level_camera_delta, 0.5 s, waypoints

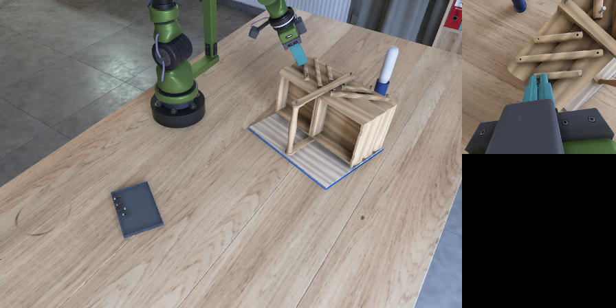R 204 580 1002, 48 88 2, 3 0 -100, 6. Camera 1533, 0 69 72, 100 -1 0

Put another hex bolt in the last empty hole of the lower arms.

R501503501500500500494
